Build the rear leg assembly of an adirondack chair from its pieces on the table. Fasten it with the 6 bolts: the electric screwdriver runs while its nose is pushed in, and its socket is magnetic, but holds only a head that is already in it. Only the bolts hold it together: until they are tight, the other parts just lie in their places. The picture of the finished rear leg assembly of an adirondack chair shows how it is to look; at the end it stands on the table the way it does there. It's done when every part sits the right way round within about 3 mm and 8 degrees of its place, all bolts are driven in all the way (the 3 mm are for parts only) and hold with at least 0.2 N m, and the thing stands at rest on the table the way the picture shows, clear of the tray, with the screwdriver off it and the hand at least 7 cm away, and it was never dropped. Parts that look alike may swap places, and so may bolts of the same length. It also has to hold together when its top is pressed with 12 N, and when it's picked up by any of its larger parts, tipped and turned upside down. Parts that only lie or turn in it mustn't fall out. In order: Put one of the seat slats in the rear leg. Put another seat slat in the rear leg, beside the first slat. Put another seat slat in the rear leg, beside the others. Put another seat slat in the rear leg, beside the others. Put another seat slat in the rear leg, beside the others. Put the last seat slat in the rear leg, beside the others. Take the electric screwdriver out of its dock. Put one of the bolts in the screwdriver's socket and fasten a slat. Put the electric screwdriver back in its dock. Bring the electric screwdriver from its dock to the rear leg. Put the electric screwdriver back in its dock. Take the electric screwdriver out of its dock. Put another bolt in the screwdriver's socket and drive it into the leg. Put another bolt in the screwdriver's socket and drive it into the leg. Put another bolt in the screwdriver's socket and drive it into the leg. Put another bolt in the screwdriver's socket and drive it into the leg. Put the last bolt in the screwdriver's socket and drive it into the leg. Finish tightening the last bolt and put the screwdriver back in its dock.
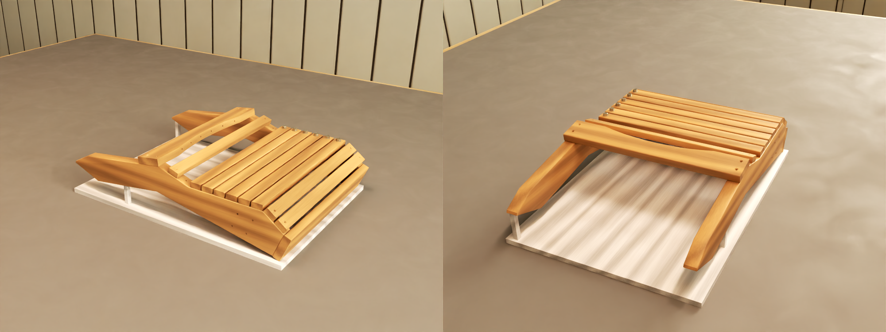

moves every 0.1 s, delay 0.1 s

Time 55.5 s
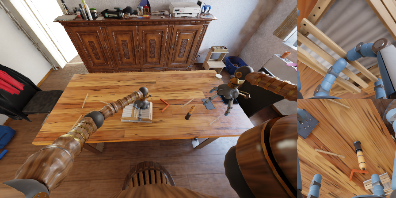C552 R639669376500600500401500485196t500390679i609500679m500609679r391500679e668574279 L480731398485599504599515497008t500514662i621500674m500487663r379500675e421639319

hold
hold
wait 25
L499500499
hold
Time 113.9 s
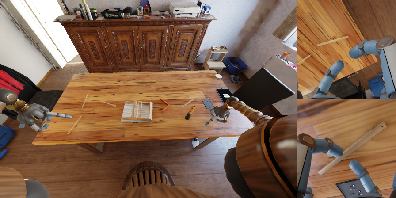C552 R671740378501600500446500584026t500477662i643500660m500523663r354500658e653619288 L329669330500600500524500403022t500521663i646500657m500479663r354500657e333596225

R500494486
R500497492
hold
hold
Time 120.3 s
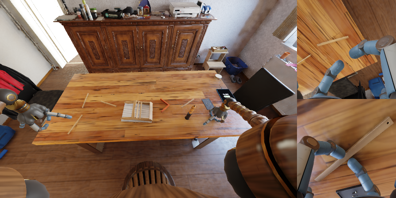C552 R671748381501600499450501587013t500484663i646500657m500517663r354500658e647623295 L329669330500600500524500403022t500521663i646500657m500479663r354500657e333596225

Rt500503498i496500504m500495497r504500503
Rt500503498i493500506r507500506
Ri492500506m500496497r508500506
Ri492500506r508500506
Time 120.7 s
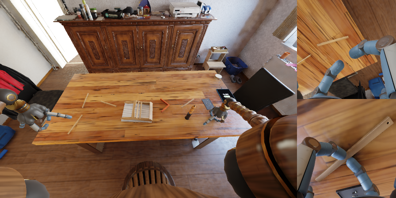C552 R671748381501600499450501587008t500486662i643500660m500514662r358500661e647623296 L329669330500600500524500403022t500521663i646500657m500479663r354500657e333596225

Ri492500506r508500506
Ri492500505r508500505
Ri492500505r508500505
Ri492500505r508500505
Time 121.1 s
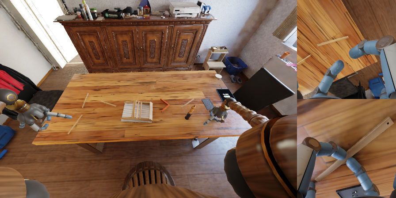C552 R671747382501600499450501587008t500486662i634500667m500514662r366500667e647623296 L329669330500600500524500403022t500521663i646500657m500479663r354500657e333596225

R500498499i492500505r508500505
R500496499i492500505r508500505
R500493498i492500505r508500504
R500490498i493500504r506500503
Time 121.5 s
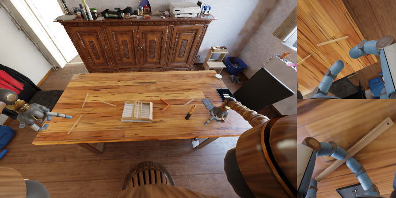C552 R671746382501600499450501587008t500486662i628500670m500514662r373500671e648623295 L329669330500600500524500403022t500521663i646500657m500479663r354500657e333596225

R501492499
hold
Rm500496498
hold
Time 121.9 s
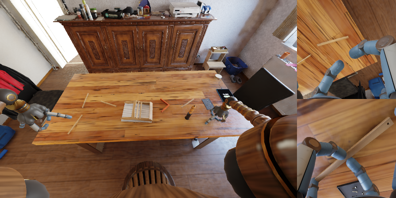C552 R671744381501600499450501587008t500486662i622500674m500514662r379500674e649621294 L329669330500600500524500403022t500521663i646500657m500479663r354500657e333596225

hold
Rt500503498
hold
hold
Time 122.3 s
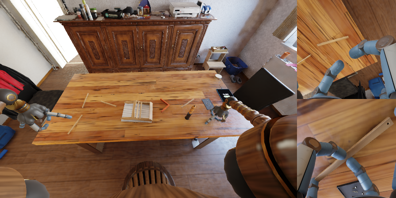C552 R671744381501600499450501587008t500486662i621500674m500514662r379500674e649621294 L329669330500600500524500403022t500521663i646500657m500479663r354500657e333596225

Rm500495497
hold
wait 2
R499495499
R497489500501501500500e506492498
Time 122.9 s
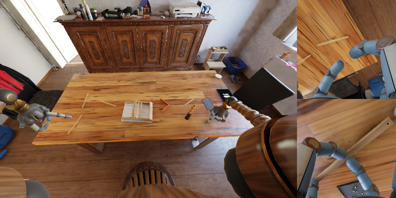C552 R671744381501600499450501587008t500486662i621500674m500513663r379500674e649621294 L329669330500600500524500403022t500521663i646500657m500479663r354500657e333596225

R494479500500502500500
R491470500500503501500
R490461500500504501500
R488454501500504501500e515477491
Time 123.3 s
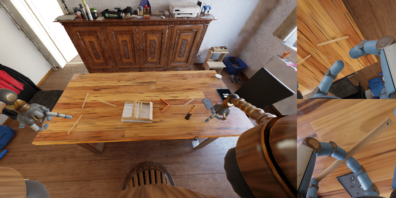C552 R668733382501600500454500589008t500486662i621500674m500513663r379500674e653616290 L329669330500600500524500403022t500521663i646500657m500479663r354500657e333596225

R488451501500504500500
R487451500500504501500
R487451500499504501500e511476495
R487450500499504501500
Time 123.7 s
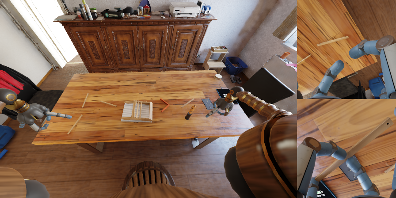C552 R662712382501600501459500591008t500486662i621500674m500513663r379500674e660606284 L329668330500600500524500403022t500521663i646500657m500479663r354500657e333596225

R488450500500504501500
R489451501500504501500e507475498
R486455501499505501500
R481460501499507502500
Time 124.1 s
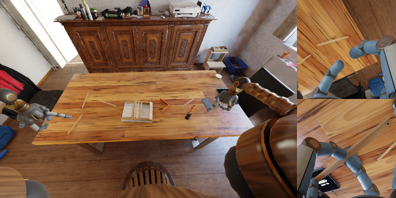C552 R657691383501600501465499594008t500486662i621500674m500513663r379500674e665595282 L329669330500600500524500403022t500521663i646500657m500479663r354500657e332596225

R472470501500509502500
R465479502500511501500e500493508
R458490503500513501500
R453497504500515501500 L500499499
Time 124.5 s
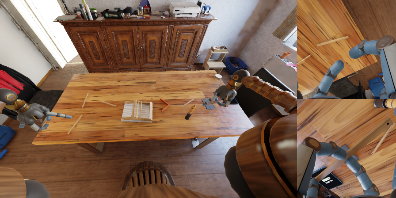C552 R644679384500600501480499598008t500486662i621500674m500513663r379500674e666589282 L329668330500600500524500403022t500521663i646500657m500479663r354500657e332596226

R450499504500516501500e493508518
R449499504500516502500
R449499504500516502500e490509521
R450500503500516501500
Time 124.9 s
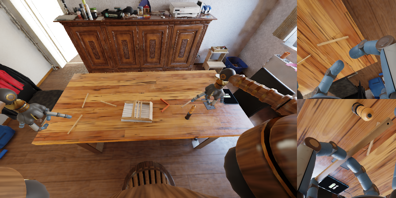C552 R621678386499600502505498600008t500486662i621500674m500513663r379500674e663593288 L329668330500600500524500403022t500521663i646500657m500479663r354500657e333596225

R450500503500516501500
R450500504500516502500e486512525
R451500503500515502500
R452500502500515501500
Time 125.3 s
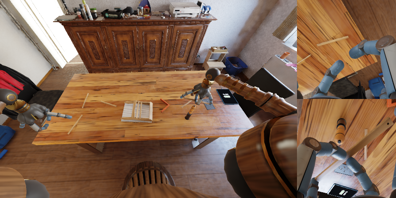C552 R599679388498600502530499595008t500486662i621500674m500513663r379500674e658598298 L329669330500600500524500403022t500521663i646500657m500479663r354500657e333596225

R452499502500516502500e482513526
R452497504500516502500
R451498505500516501500
R451499504500516501500e476512530
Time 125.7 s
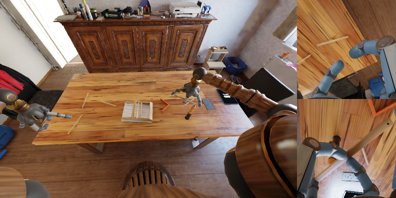C552 R577679390497600503553499585007t500486662i621500674m500513662r379500674e651603309 L329669330500600500524500403022t500521663i646500657m500479663r354500657e333596225

R451498505500516502500
R450499505500515502500
R450499504500515501500e469511529
R451499503500516501500
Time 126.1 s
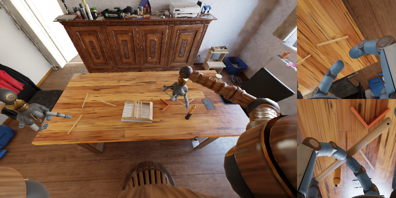C552 R555678392496600503572501570007t500486662i621500674m500513662r379500674e639609321 L329668330500600500524500403022t500521663i646500657m500479663r354500657e333596225

R453499503500516502500e468510525
R452500504500516502500
R451500504501516502500e464509524
R451501503501516502500
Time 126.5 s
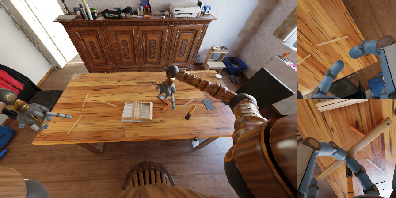C552 R533678394495600503587503549007t500486662i621500674m500513662r379500674e625614332 L329669330500600500524500403022t500521663i646500657m500479663r354500657e333596225

R452501503500516502500
R454502503500515501500e460507521
R458507503500514501500m501495496
R462514503500513502500
